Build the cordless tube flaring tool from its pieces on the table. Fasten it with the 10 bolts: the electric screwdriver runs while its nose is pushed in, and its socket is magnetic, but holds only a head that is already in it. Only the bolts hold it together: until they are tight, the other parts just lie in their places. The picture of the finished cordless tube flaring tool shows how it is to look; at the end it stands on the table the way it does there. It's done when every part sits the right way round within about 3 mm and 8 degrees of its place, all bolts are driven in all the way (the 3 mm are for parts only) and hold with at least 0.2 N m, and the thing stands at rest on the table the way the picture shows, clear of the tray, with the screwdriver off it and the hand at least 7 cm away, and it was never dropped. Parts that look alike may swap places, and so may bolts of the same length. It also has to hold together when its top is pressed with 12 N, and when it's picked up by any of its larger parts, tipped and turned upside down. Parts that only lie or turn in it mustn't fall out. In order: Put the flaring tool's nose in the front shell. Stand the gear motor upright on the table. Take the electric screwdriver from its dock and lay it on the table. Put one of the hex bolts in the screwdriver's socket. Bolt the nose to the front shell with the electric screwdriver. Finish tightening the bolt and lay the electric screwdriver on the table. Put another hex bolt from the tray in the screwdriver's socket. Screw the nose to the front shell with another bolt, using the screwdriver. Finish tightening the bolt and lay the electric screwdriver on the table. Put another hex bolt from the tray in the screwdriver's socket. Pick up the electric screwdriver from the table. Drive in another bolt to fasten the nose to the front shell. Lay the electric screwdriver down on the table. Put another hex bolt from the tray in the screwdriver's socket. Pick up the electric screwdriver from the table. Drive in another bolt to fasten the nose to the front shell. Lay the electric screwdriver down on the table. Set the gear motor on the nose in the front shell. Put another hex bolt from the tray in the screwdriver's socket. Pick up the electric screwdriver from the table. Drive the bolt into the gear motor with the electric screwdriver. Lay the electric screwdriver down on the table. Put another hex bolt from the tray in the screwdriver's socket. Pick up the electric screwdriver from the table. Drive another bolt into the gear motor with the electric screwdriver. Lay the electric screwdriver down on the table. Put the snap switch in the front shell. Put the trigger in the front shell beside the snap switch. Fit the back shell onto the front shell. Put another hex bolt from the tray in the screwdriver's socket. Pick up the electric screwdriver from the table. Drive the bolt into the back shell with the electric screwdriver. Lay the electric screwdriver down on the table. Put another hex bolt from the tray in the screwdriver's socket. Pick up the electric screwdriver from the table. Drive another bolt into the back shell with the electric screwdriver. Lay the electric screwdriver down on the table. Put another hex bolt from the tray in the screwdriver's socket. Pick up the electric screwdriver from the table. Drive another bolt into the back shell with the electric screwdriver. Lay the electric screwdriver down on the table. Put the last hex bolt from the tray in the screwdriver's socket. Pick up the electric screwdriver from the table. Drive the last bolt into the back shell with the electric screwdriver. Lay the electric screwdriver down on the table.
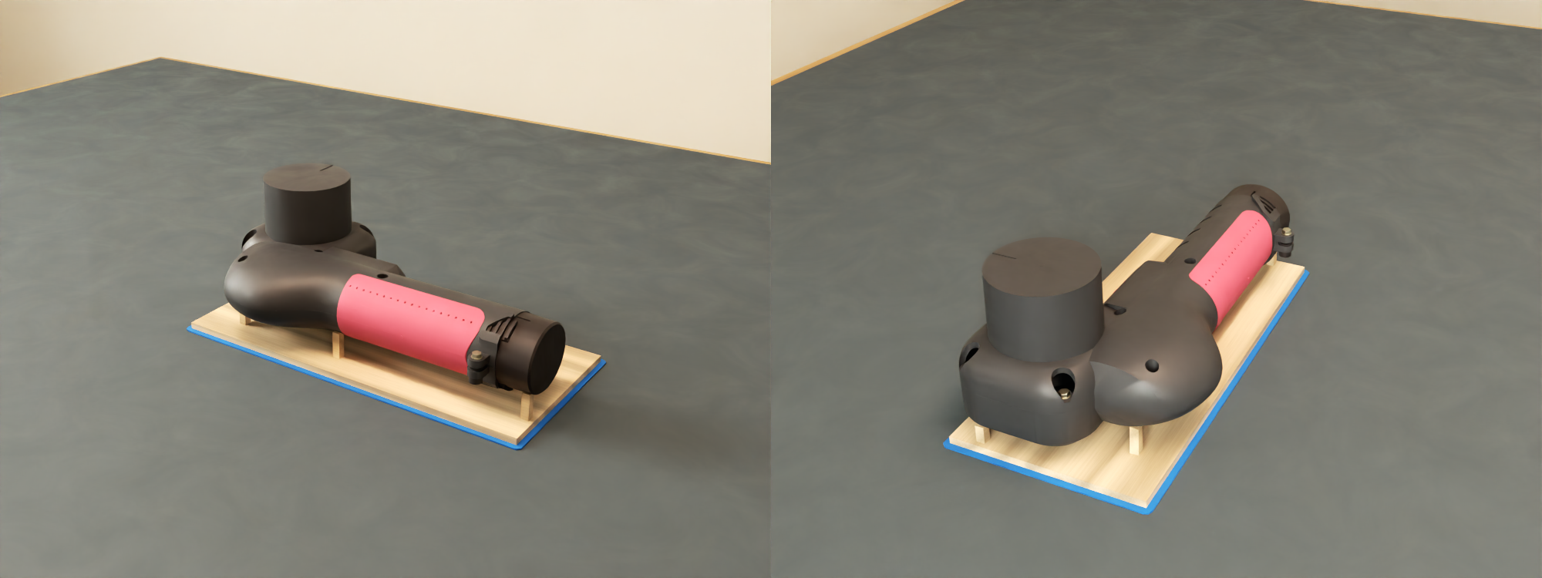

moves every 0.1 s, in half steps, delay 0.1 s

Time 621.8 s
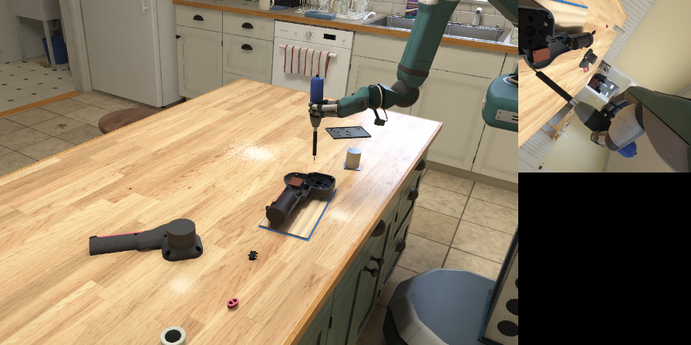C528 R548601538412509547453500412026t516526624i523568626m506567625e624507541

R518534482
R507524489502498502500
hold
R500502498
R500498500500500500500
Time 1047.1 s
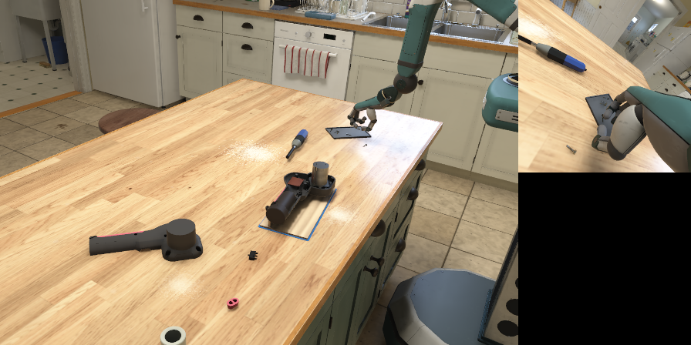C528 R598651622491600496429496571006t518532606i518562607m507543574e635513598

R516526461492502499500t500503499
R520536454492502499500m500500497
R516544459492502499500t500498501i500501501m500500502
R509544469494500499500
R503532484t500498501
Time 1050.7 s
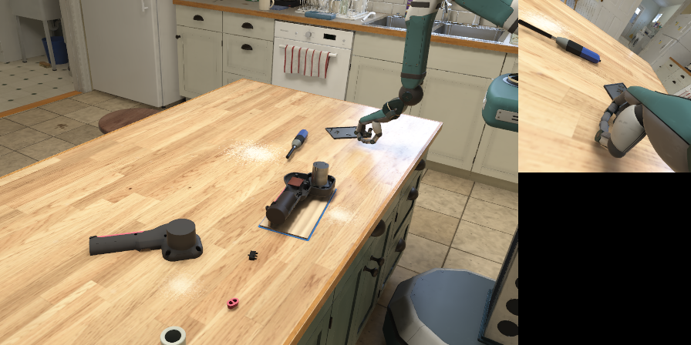C528 R602659611492599489431502572000t518540606i520552607m507545565e630519597

hold
R494488495500498500500t500503498i500496498m500500499
R483468488500494500500
R460460476504490504500t501504498m500500498
R435462464505484509500
R416474456509480513500
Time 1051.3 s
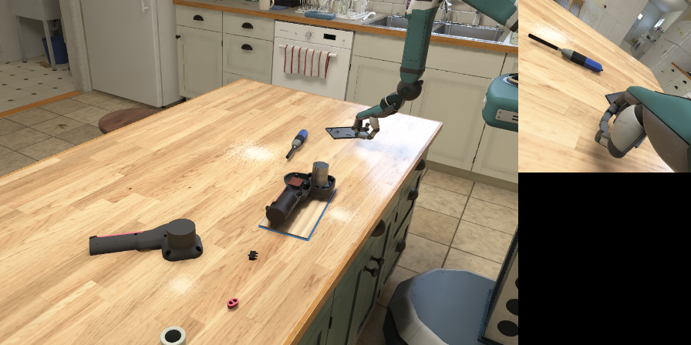C528 R594652606489599490426499567000t518539606i519552607m507545563e630514591

R408486454509478517500
R408496452508480519500
R408498454508482519500
R412496450508482519500
R417494444509482517500
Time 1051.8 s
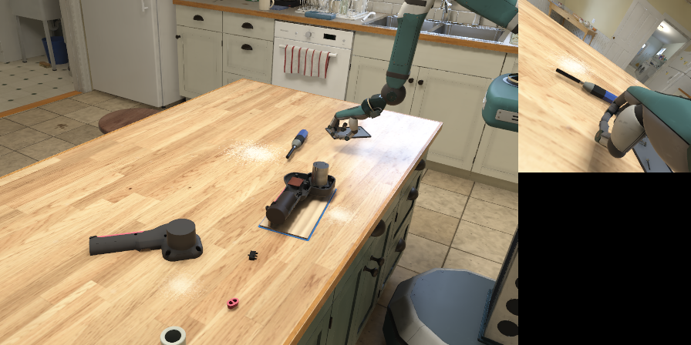C528 R570650595476597495416482552000t518539606i519552607m507545563e622518581

R419494439507482517500
R419496437505482516500
R420498435505482516500
R420498433505484516500
R422500433503484516500
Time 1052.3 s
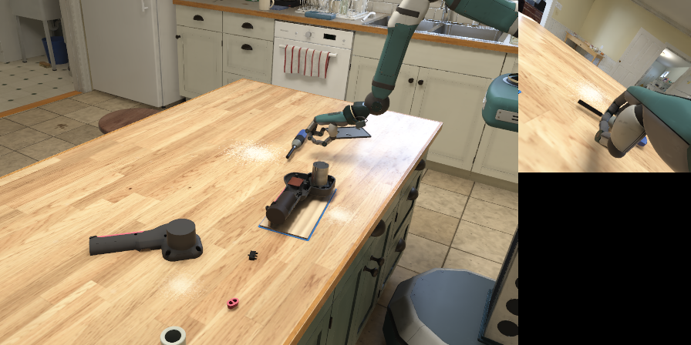C528 R551649581465594496413469538000t518539606i519552607m507545563e617523572

R420502433503486516500
R423520443501488512500
R431544460501492508500
R449548483
R468538503
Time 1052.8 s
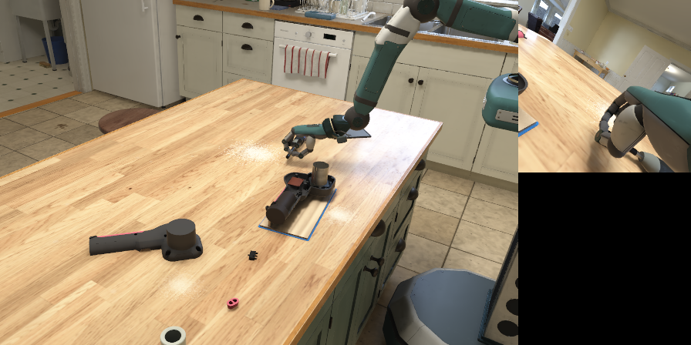C528 R530656568456590493413460528000t518539606i519552607m507545563e610538563

R487520515
R499510516500502502500
R501502510
hold
R500500502500500500500
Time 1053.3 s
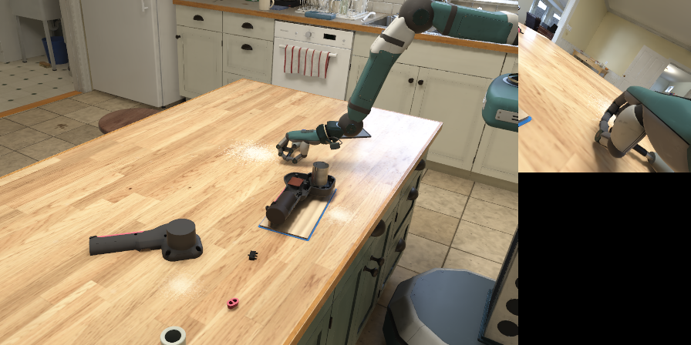C528 R528659571455589494414459529000t518539606i519552607m507545563e610542564

R502500502
hold
hold
R500500500
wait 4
Rt500504499
hold
hold
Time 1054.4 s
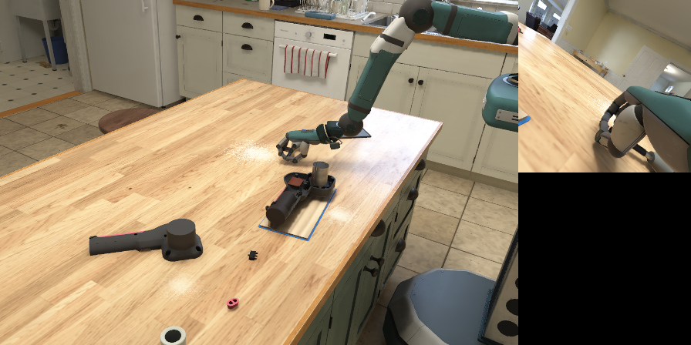C528 R528659571455589494414459529000t518540606i519552608m507545563e610542565

hold
Rt500503498i501495497
hold
hold
hold
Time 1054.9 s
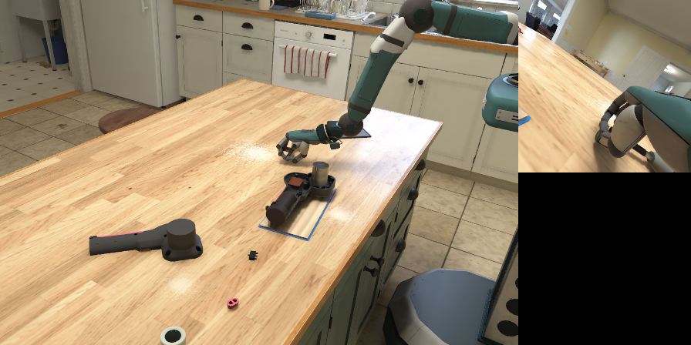C528 R528659571455589494414459529000t518540606i519552608m507545563e610542565

Ri501496497
hold
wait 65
R502500502
hold
R504500504
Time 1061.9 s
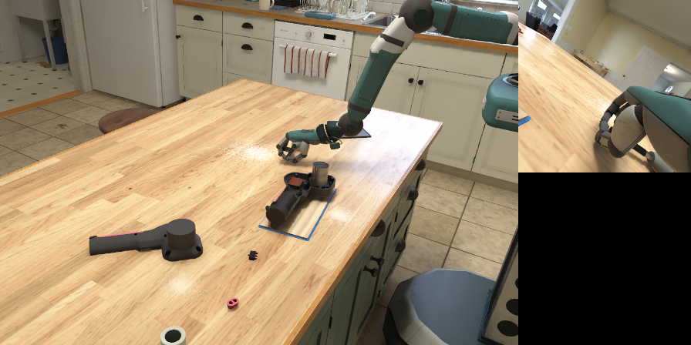C528 R528659571455589494414459529000t518540606i519552608m507545563e610542565

R504500504500502500500
R501498506
R499498506
R502498504
R504500502500500502500t500503499
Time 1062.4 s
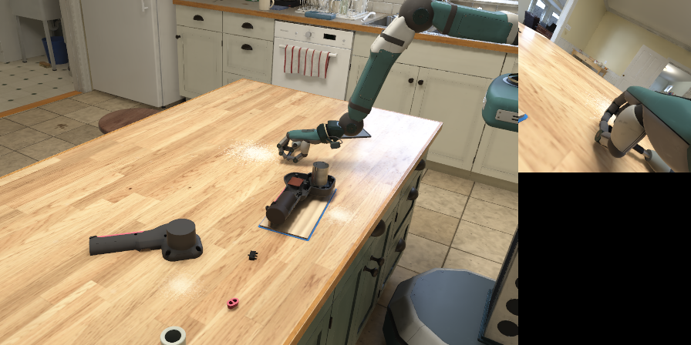C528 R529658572455589494414459530000t518539606i519552608m507545563e610542565

R504500502500500504500
R504500500499500506500
R502502500501500506500i501495497
hold
R500502502502500504500
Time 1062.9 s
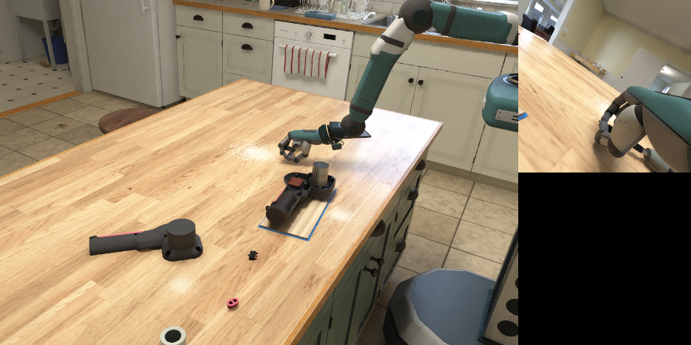C528 R529659572452588495416455530000t518539606i519552608m507545563e610543565

R498500502501500506500
R498500502501500506500
R500498500504500504500
hold
R500498500
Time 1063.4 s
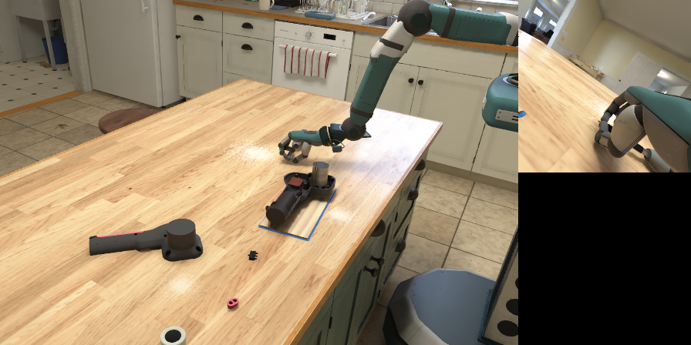C528 R529658573449586496417452528000t518539606i519552608m507545563e609545566

R500498500500500500500
hold
hold
hold
hold
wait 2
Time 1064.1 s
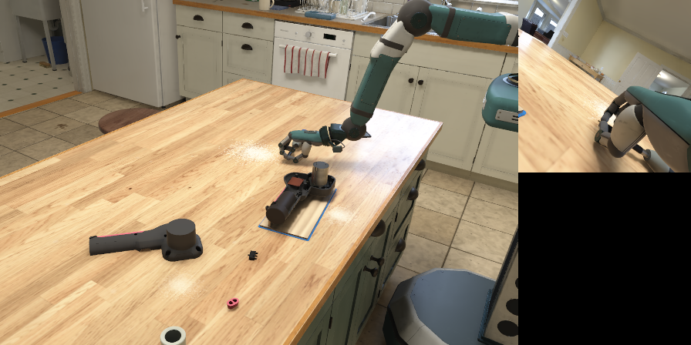C528 R529658572449586496417452528000t518539606i519552608m507545563e609544565

hold
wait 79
R500500502499500494500
R500500502495502486500
R498500502494502479500
R498500502494502477500
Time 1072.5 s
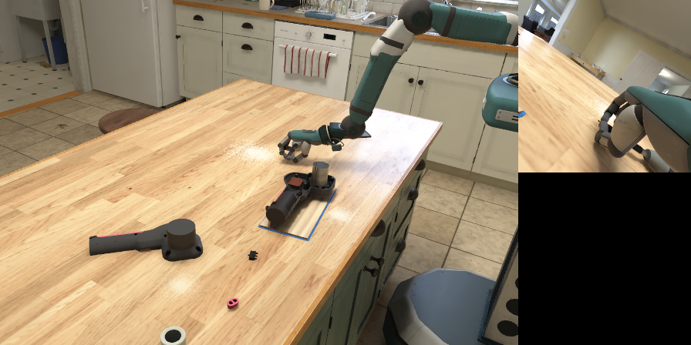C528 R529659573454589495415458530000t518539606i519552608m507545563e610542566

R500500502494502477500
R500500502494502477500
R500500504494502477500
R500500504494502477500
R500500502494502477500
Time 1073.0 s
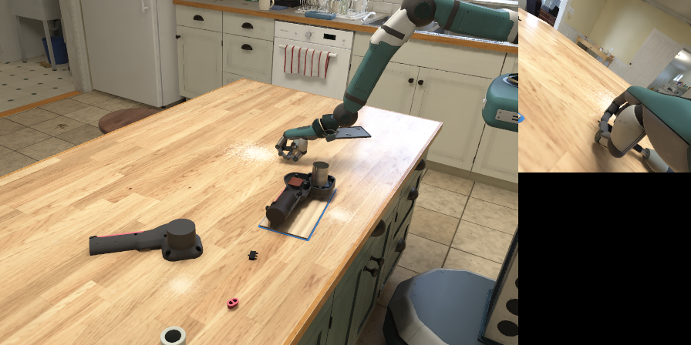C528 R529659573471595491409475533000t518539606i519552608m507545563e611538566

R498498500494502477500
R498498500496502478500
R498498500496502478500
R498500502496502478500
R498500502496502478500
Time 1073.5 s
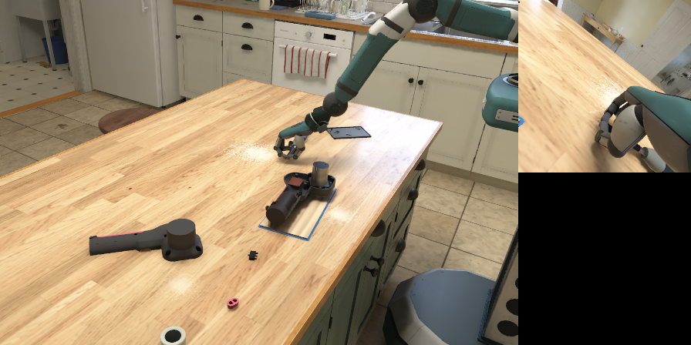C528 R530659573490599486407495535000t518539606i519552608m507545563e611535566

R498500502496502478500
R498500502496502480500
R500500502496502480500t500502499i501496497
R500500502496502478500t500503499m500500501
R500500502496502478500i501495496
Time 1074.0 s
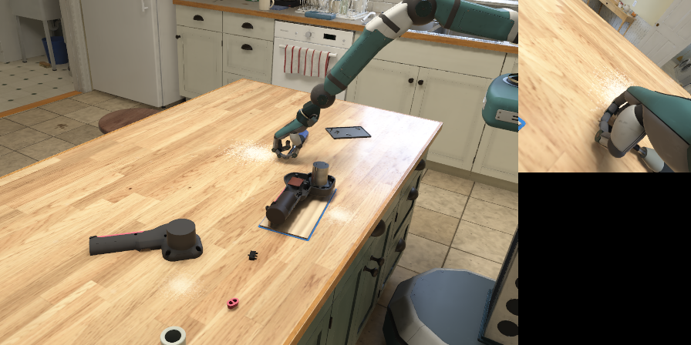C528 R530659573511598482409517537000t518539606i520552608m507545563e611538566

R500500502496502478500
R500500502496502478500m500500499
R500502502496502478500
R498502502496502478500
R498502502496500478500
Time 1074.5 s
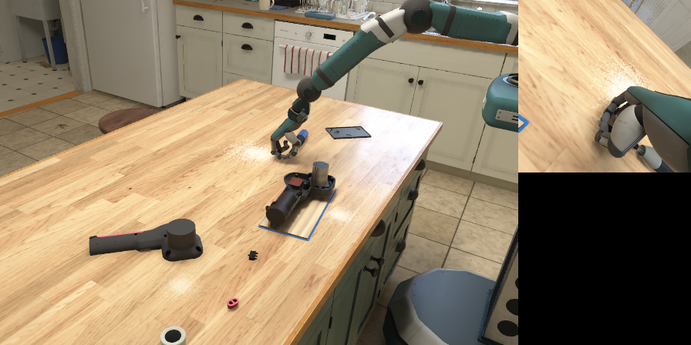C528 R531659573530593478415537537000t518539606i520552608m507545563e609546566

R498502502497500486500
hold
hold
R502500500500500500500
hold
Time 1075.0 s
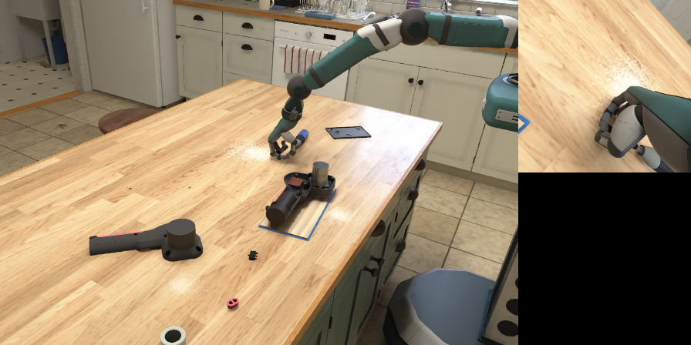C528 R531659573538589476418544537000t518539606i520552608m507545562e609550566

hold
Ri500496497
Rt500502499
R498502500m500500501
R496500496
R497500492500498500500i501497498
Rm500500501
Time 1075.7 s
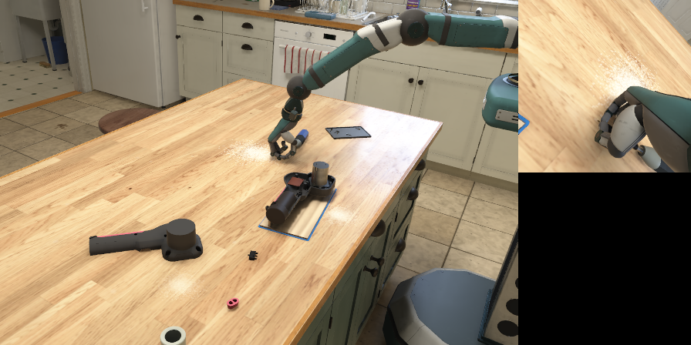C528 R531659573538589476418544537000t518539606i519552608m507545563e609551566

hold
Rm500500501
hold
Rm500500501
Rt500501500i500498499
Rt500501500i500499500
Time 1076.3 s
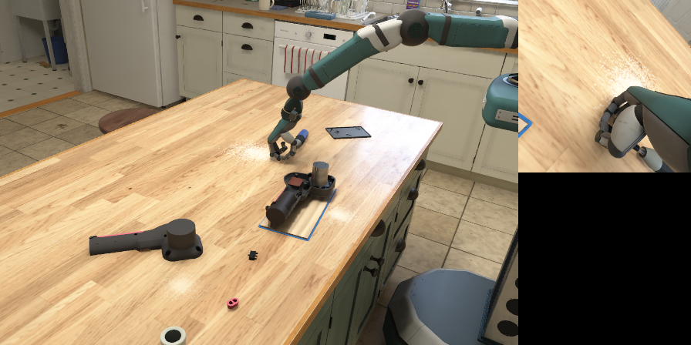C528 R530659572538590477418544536000t517539606i520552608m507545565e609551566

Rt500498500i500502500m500500499
Rt500496500i500504500
Rt500493501i499508500m500500501
Rt500494501i499507500m500499505
Rt501498500m500499507
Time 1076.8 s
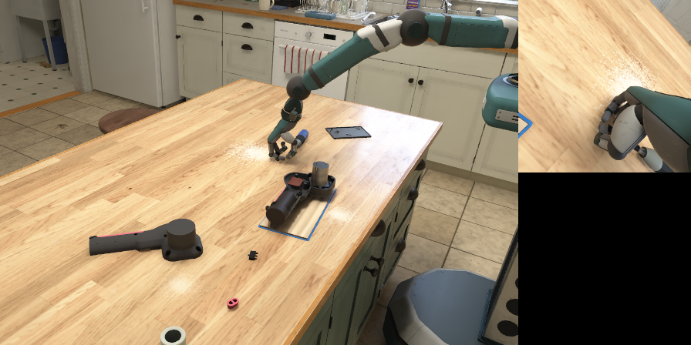C528 R530659572538589477418544536003t517533607i519559608m507544566e609551566

Ri499502500m500499507
hold
Rm499500503
R500498500
R498490502
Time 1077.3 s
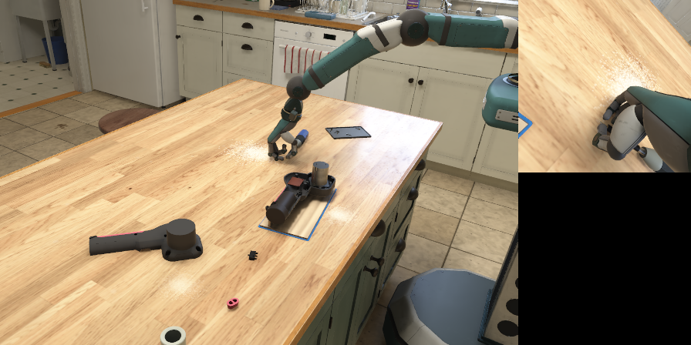C528 R530659572538589477418544536003t518533606i518561608m506543573e609551566

R498486504m500500501
R498488502
hold
hold
hold
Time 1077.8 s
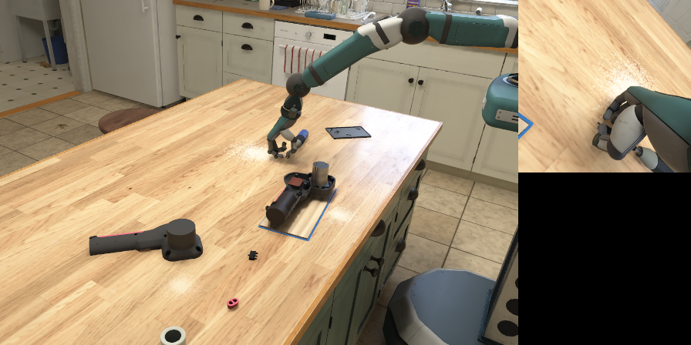C528 R530657572538589477418544536003t518533606i518561608m506543574e609550566

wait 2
R501492506
R507472515500502500500
R513456533501502506500
R523452556505500514500
R531458577510498525500
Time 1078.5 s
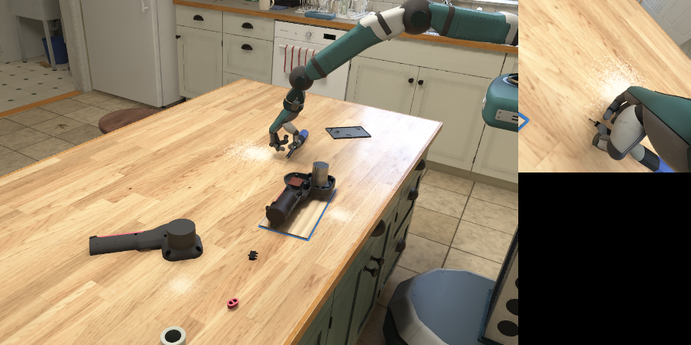C528 R531651577535591477417541537003t518533606i518561608m506543574e610544568

R534470587513496531500
R538480590517494534500
R540482590521494532500
R539486586521496530500
R532492573518498524500
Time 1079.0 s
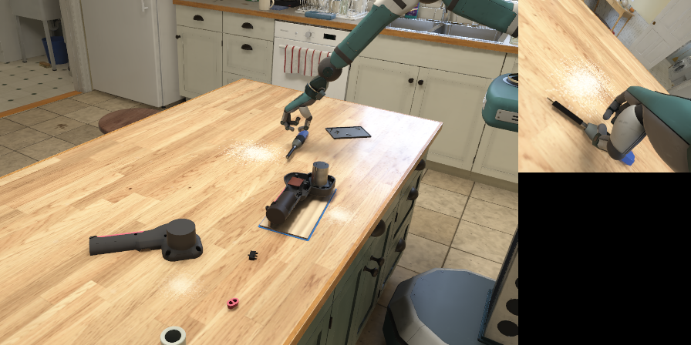C528 R541644602506600494408508537003t518533606i518561608m506543574e619522579

R523500556513500513500
R514506541505502507500
R508510527502504502500
hold
R502502504
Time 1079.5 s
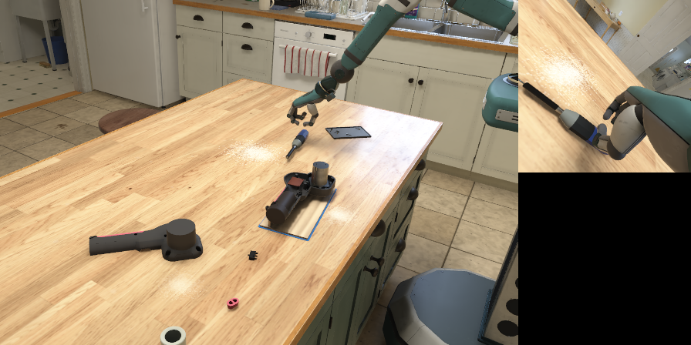C528 R544645611500600500408500539003t518533606i518561608m506543574e621522583

hold
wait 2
Rt499499501i500501502
Rt500493508i499509510m500502507
Rt500478517i498524517m499511532
Rt500464516i501536514m499540547
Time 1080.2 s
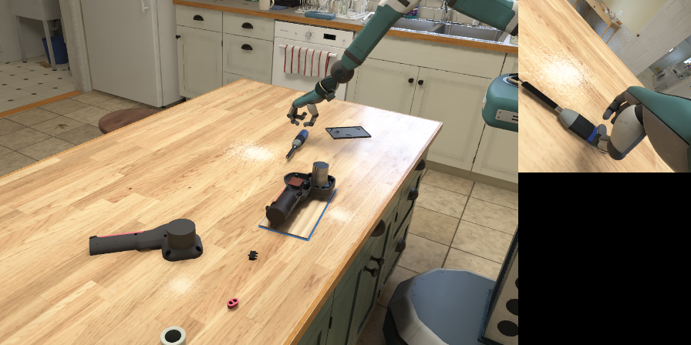C528 R544645611500600500408500539011t518529611i517567615m506544579e621522583

Rt500465509i504532506m500553541
Rt498475501i505517500m501549520
Rt497488498i505508498m501529503
Rm501514499
hold
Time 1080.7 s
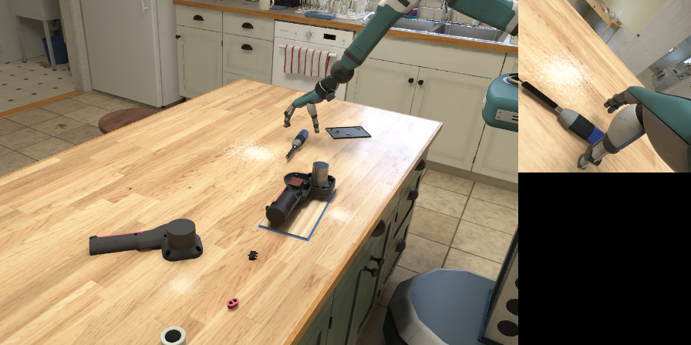C528 R544645611500600500408500539096t516489623i522604625m506602625e621522583

hold
hold
hold
hold
hold
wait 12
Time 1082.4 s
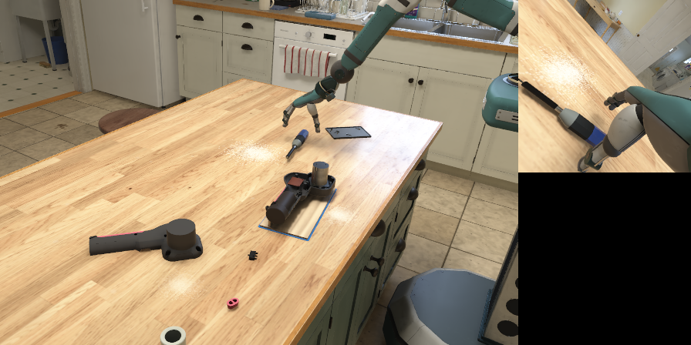C528 R544645611500600500408500539096t515488623i523605624m506606625e621522583

hold
hold
hold
hold
hold
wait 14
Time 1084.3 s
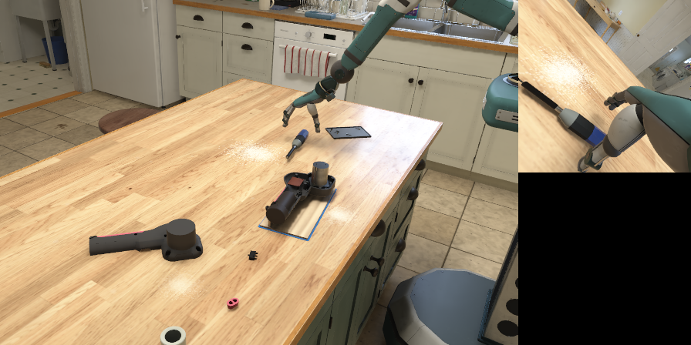C528 R544645611500600500408500539096t515488623i523605624m506606625e621522583

hold
hold
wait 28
R498504498500498500500t500516501i500484501m500488500
R497512492502496500500t500518501i500483501m500487500
R495524486502494500500t500516501i500485501m500487500
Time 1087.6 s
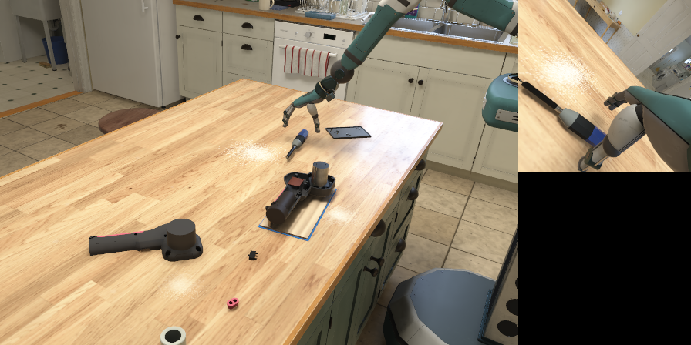C528 R544646611500600500408500538087t515496624i523597625m506600625e620523583

R495536484502494498500m500487500
R495540486i500498500m500498500
R499536492500498500500t500510500i500495500m500498500
R500526496t501521499i500490500m500495500
R500518498t502531495i499485499m500487499
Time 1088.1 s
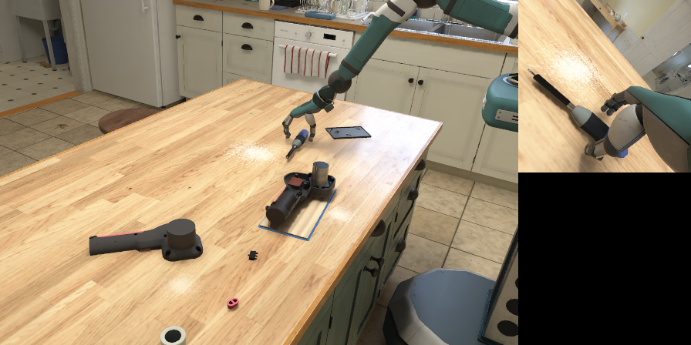C528 R543654608501600501406500535061t515511624i523585625m506589625e617530582

R500510500t500495500i500501500m500495500
hold
Rt499480501
Rt500492500
Rt500505500i500495500m500495500
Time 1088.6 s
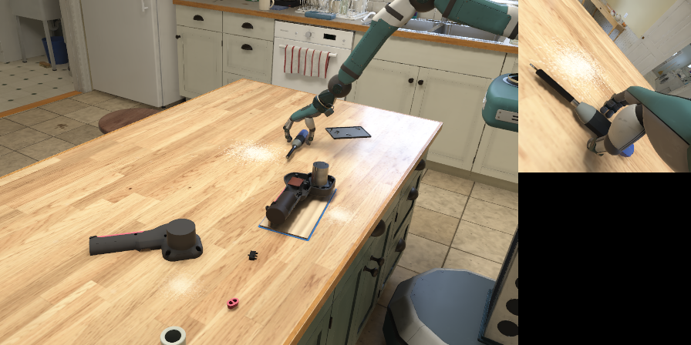C528 R543656608501600501406500535056t515512624i523583625m506583625e617531582

Rt500507500i500495500m500495500
Rt500506500m500495500
Rt500504500i500495500m500495500
Rt500504500i500495500m500495500
Ri500495500m500495500
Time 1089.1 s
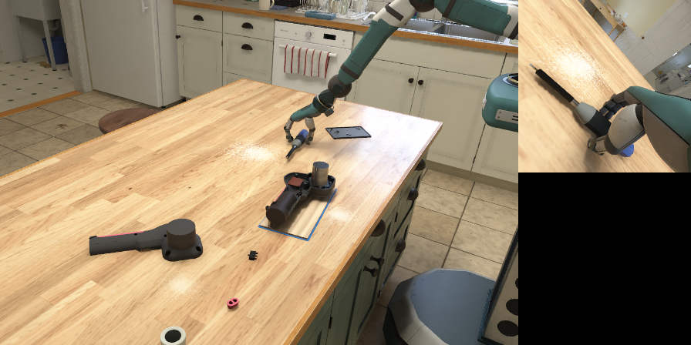C528 R543656608500600501406500535046t515516624i523578625m506577625e617531582

Rt500504500i500495500m500495500
Rt500504500i500495500m500495500
Rt500504500i500495500m500495500
Rt500504500i500495500m500498500
Rt500504500i500495500m500501500
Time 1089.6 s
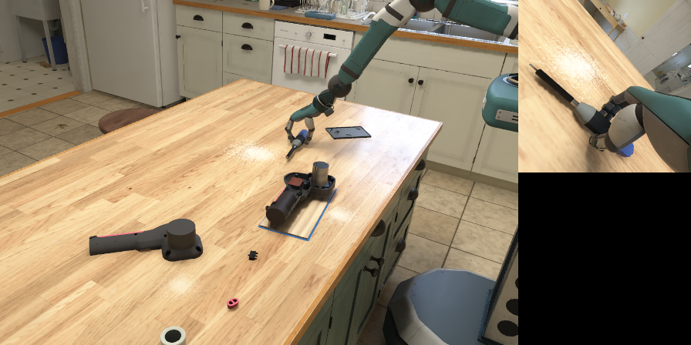C528 R543656608500600501406500535033t515522624i523570626m506570625e617531582

Rt500504500i501500500
Rt499500500i500498500m500499500
Rt500509498i499493498m500494498
Rt502520494i498486496m500488496
Rt503530489i498482494m499485494
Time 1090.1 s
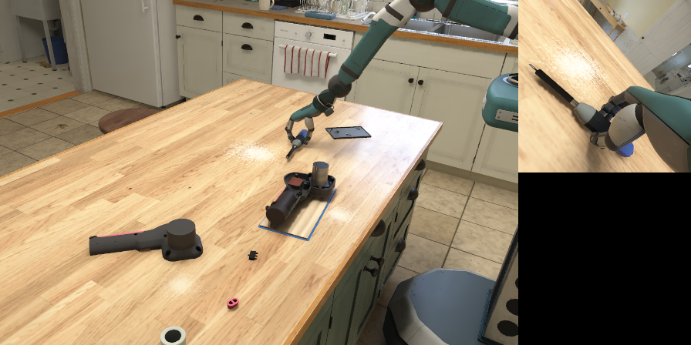C528 R543656608500600501406500535029t515525624i524569626m506569625e617531582

hold
Ri498482495m499486495
hold
hold
hold
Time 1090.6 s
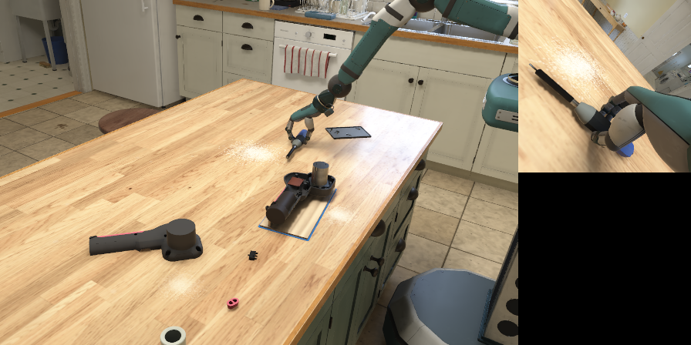C528 R543656608500600501406500535026t515527624i524568626m506568625e617531582

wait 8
R502486500
R502464498
R498434500
R498410500
R498398500500498500500
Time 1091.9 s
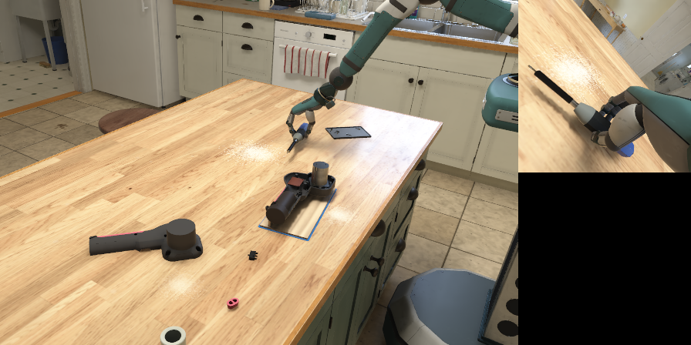C528 R543648608500600501406500535026t515526624i524567626m506568625e619525582

R496394500
R487404489506488499500
R472418475514472495500i497482494
R459436460523460494500
R450446447527454494500
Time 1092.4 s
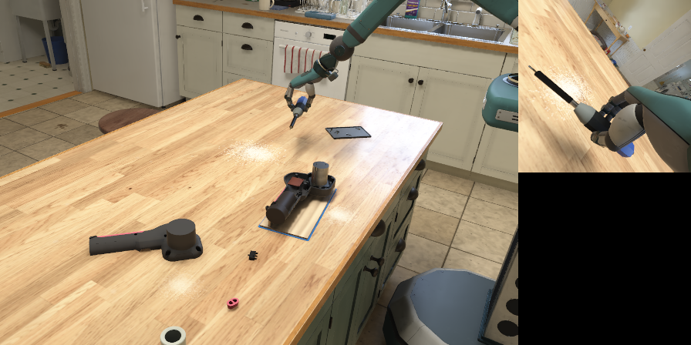C528 R539624605502600509403500522026t515526624i523567626m506568625e626510577

R447452441528452499500
R447456437528452501500
R450458429528452502500
R455458420530452505500
R464458412529452509500
